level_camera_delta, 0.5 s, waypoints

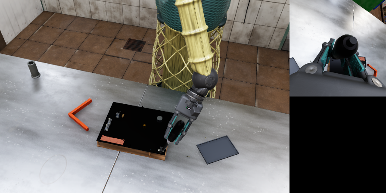R 100 815 579, -45 75 -49, -88 -26 41, 29. Base. Camera 1762, 0 73 69, 100 0 0

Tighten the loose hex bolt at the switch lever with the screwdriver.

R466486518489500479471 B500500500
